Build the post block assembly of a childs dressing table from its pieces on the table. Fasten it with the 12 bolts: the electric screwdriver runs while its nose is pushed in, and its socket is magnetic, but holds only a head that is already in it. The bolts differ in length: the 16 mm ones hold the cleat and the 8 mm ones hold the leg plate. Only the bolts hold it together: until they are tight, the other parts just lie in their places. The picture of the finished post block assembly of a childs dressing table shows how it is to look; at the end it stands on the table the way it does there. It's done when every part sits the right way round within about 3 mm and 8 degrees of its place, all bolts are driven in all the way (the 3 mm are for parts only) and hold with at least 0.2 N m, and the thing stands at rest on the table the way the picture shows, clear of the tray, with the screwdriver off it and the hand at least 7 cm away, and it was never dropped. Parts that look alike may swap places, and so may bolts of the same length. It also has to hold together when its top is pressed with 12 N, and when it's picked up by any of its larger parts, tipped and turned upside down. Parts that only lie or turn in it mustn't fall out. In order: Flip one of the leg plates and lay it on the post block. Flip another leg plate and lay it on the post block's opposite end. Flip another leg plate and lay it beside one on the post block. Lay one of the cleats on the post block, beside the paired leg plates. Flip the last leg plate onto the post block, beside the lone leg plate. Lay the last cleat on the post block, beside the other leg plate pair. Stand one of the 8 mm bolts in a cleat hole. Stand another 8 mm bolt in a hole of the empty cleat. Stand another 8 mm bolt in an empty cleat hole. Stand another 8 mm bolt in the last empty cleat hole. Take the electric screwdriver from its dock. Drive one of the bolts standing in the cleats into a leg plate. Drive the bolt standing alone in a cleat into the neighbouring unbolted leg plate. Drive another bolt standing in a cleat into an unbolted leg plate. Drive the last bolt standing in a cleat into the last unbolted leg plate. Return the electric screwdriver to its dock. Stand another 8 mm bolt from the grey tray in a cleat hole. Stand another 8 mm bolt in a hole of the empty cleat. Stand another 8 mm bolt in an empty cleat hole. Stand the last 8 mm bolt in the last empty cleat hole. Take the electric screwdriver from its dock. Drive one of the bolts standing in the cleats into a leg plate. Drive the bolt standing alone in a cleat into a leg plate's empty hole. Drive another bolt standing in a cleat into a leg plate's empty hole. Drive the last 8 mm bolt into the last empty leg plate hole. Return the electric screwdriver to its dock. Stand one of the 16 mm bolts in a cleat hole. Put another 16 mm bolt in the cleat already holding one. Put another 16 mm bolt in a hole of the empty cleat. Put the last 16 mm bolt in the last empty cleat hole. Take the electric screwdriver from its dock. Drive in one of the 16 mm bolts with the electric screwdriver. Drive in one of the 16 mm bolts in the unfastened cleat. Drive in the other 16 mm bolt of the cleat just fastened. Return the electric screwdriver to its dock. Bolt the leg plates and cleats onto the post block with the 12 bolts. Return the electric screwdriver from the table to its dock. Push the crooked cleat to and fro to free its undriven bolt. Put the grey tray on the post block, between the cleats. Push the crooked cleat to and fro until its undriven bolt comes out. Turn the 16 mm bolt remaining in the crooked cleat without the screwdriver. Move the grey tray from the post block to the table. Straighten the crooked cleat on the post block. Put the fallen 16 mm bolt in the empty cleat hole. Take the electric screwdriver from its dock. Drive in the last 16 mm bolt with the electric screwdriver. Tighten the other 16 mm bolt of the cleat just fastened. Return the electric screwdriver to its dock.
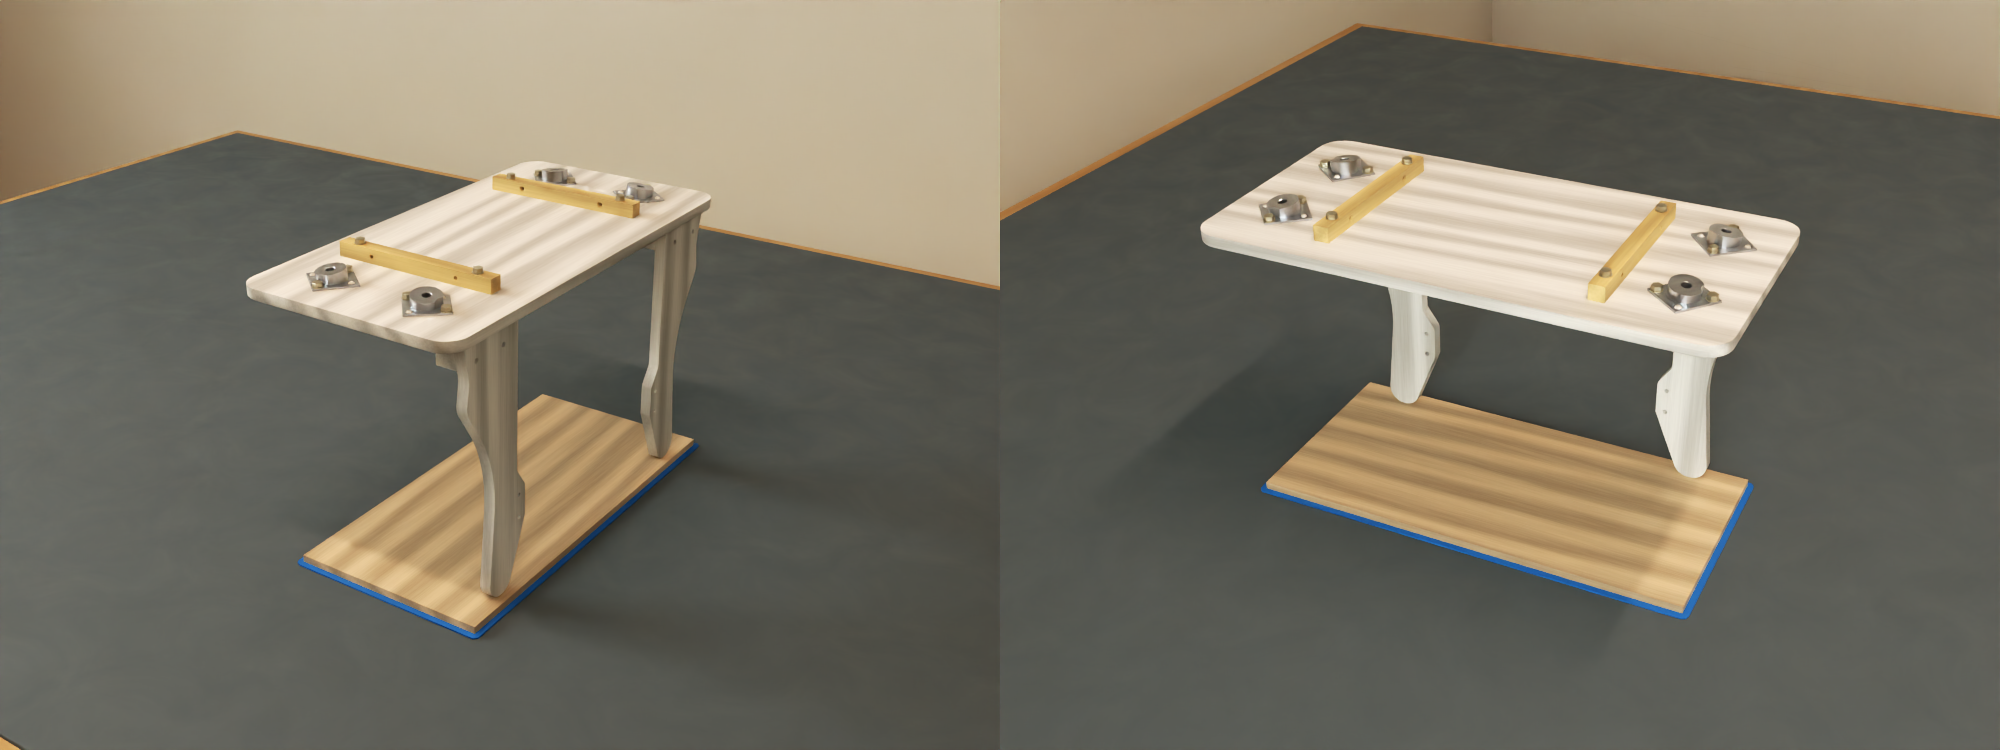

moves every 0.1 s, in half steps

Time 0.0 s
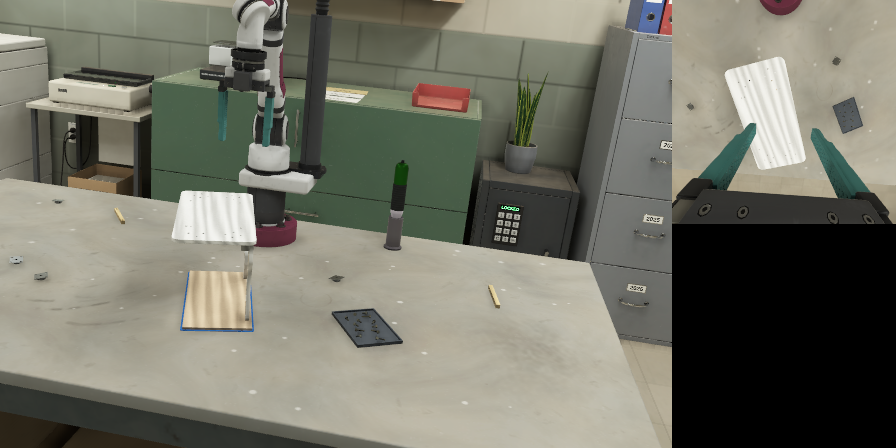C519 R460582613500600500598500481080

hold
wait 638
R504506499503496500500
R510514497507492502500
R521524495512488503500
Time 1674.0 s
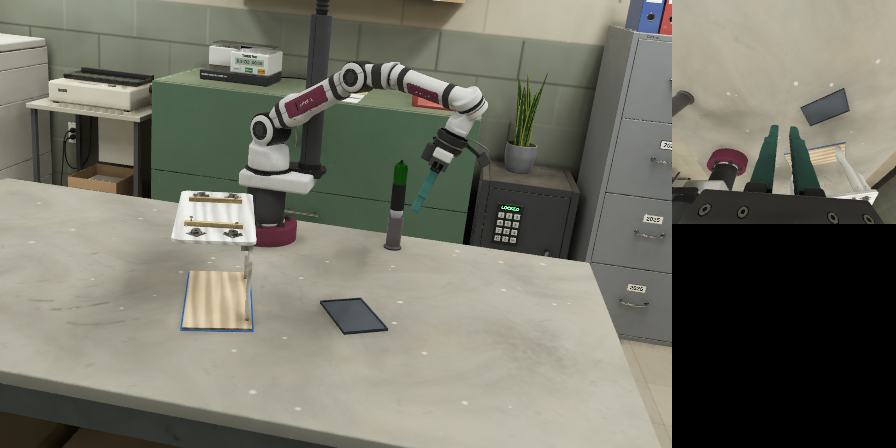C519 R551615629468595502475494403015

R428490419496528491500
R424490424496528491500
R422490428496530491500
R419490431495530494500
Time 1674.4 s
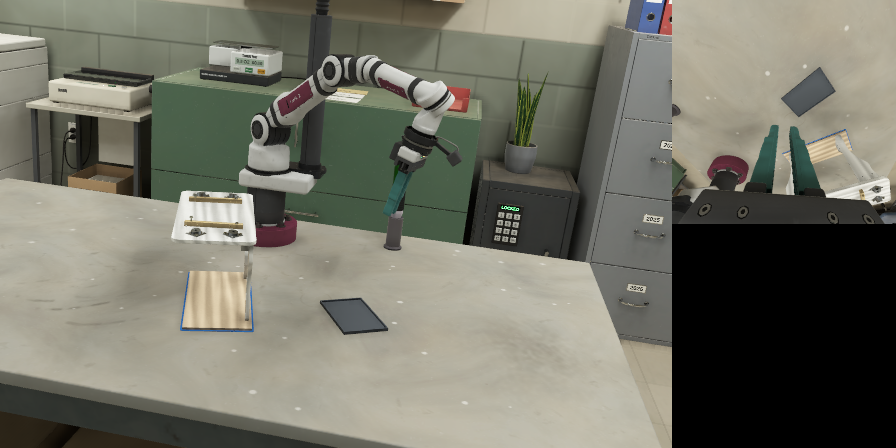C519 R535613613476597507454494411015

R417490435495530494500
R413490440494528492500
R411490444494528492500
R407490449494530492500
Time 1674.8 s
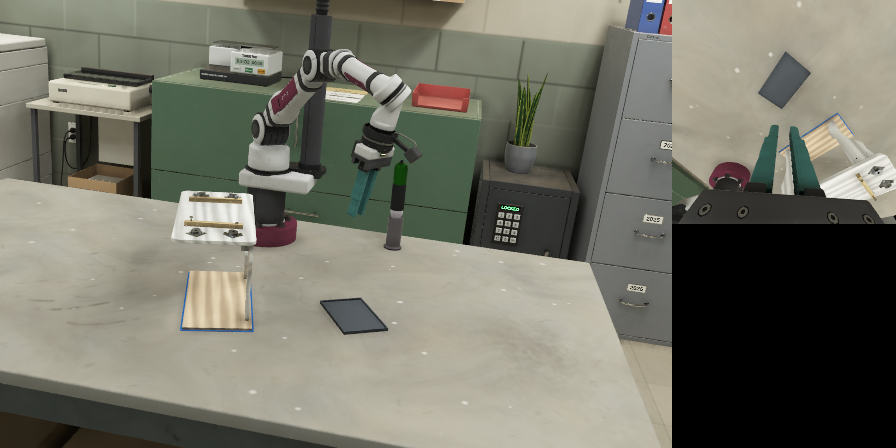C519 R517611600483598508436495423015

R405492453494530495500
R402492458494530495500
R400492462494530495500
R397492465492530493500
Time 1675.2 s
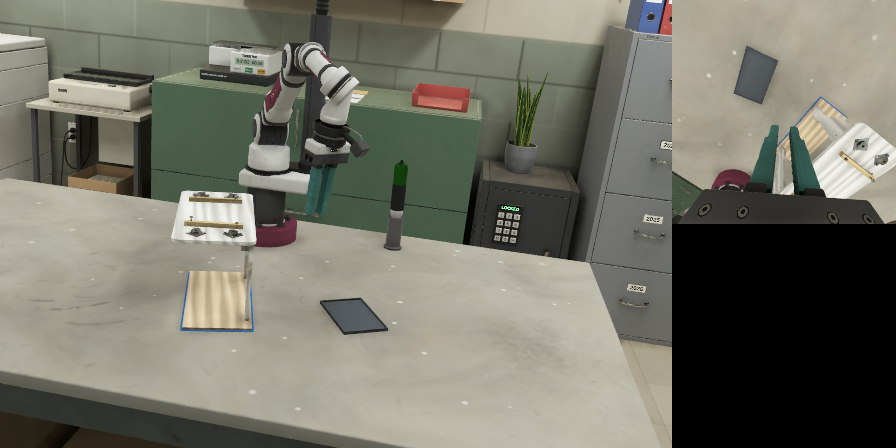C519 R496609591491599507420497440015

R397492469492530493500
R398492476494530495500
R398494483492530496500
R403496490492528496500
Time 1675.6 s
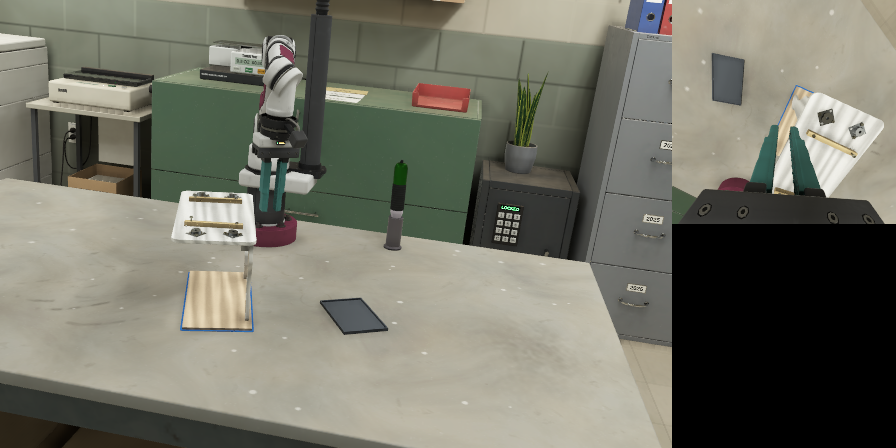C519 R477608587496600504410498456015

R414502494493526498500
R436508498494520499500
R457514499497512500500
R477516499497506500500
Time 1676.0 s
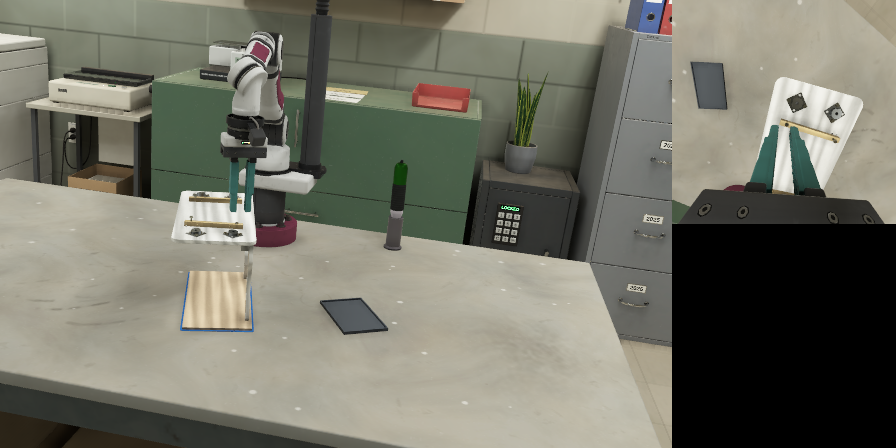C519 R462610586499600500404499471015

R492516499
R499510498
R502504499
hold
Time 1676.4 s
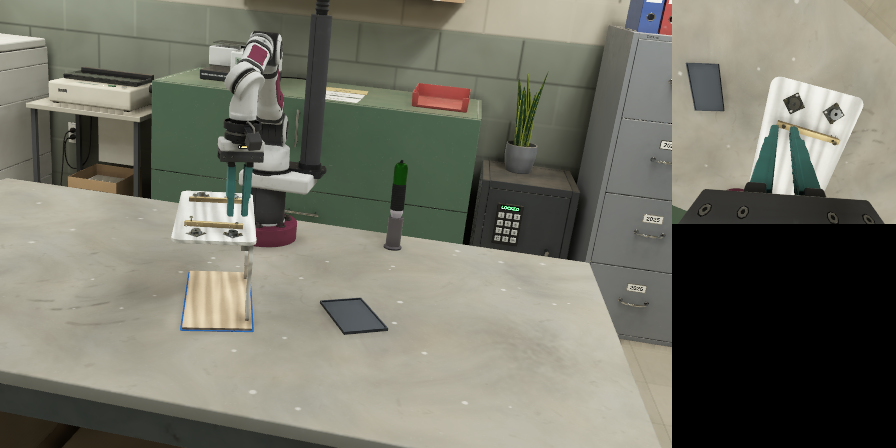C519 R462612586499600499404499471015

hold
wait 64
R500500500500500500496
R500502500
R500506500
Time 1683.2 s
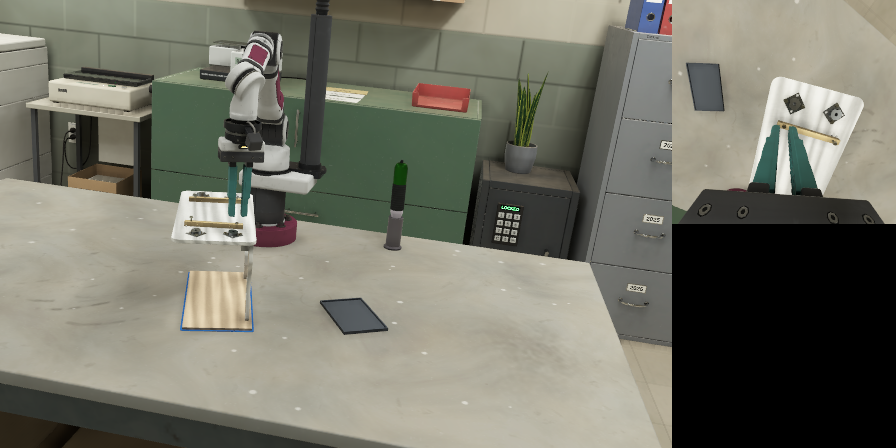C519 R462612586499600499404499471011

R500512500
R500516500
R500516500
R499512498
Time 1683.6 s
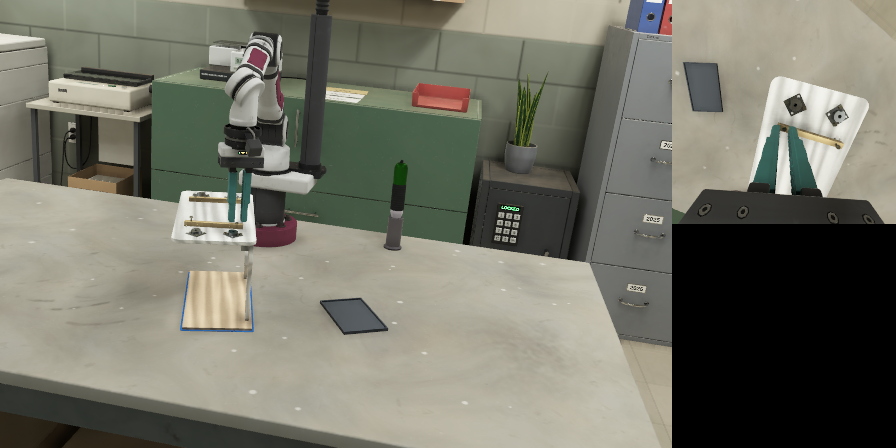C519 R462615586499600499404499471011

R499508498
hold
R500502500
hold
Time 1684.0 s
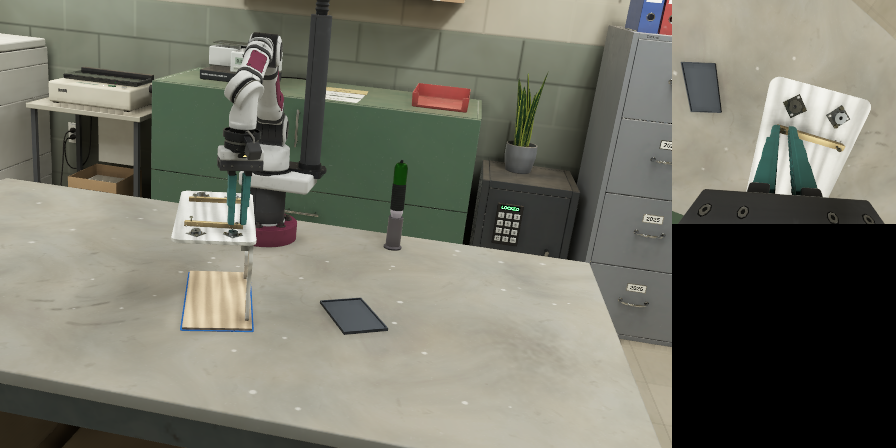C519 R462616585499600499404499471011

hold
hold
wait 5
R500500500
R500498500
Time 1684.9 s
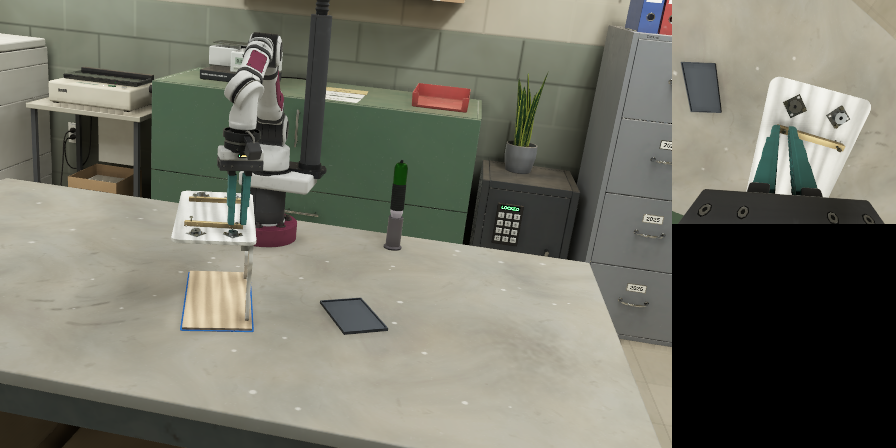C519 R462616585499600499404499471011

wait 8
R500500500500500500488
hold
hold
hold
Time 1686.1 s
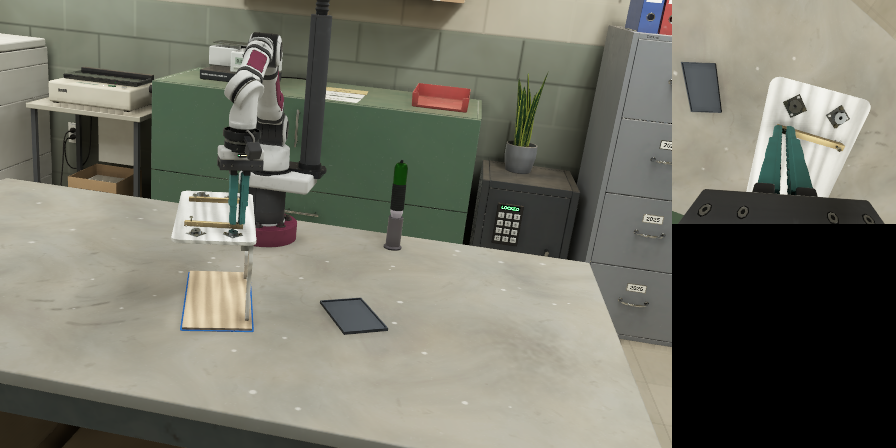C519 R462616585499600499404499471005

hold
hold
hold
hold
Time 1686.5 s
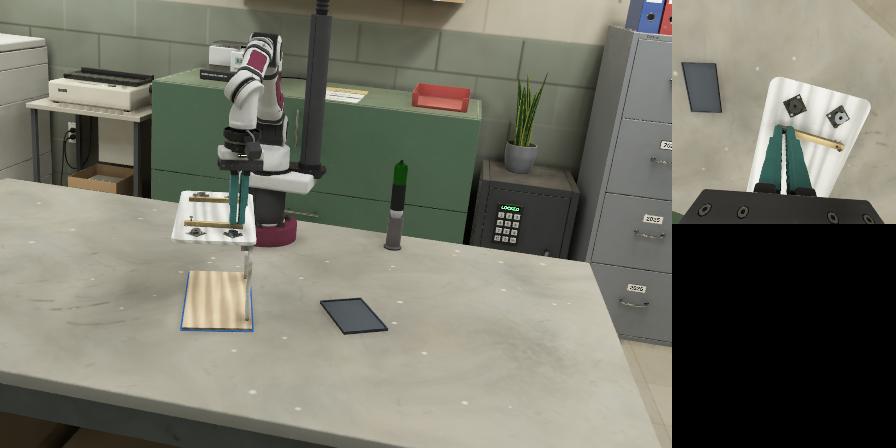C519 R462616585499600499404499471004

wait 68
R500500500501494502500
R500500500501482502500
R500500500502474499500
R500500500502470499500
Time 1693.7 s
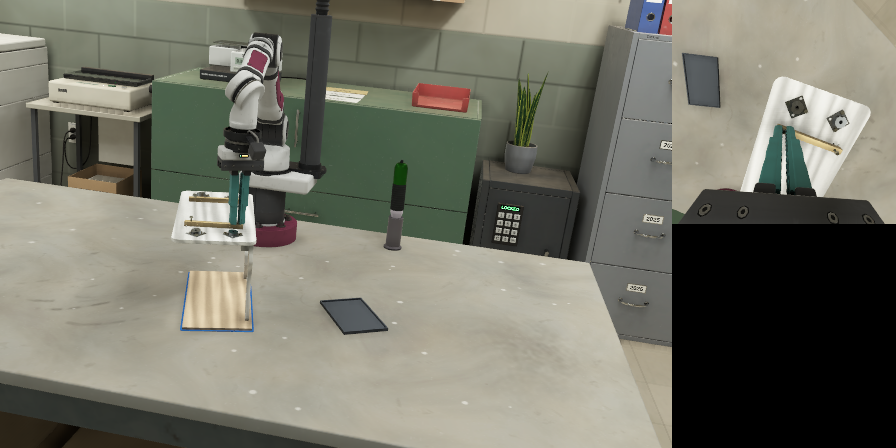C519 R462616585499600500407499464004

R500500500500470500500
R500500500498470501500
R500500500500472500500
R500500500500472500500
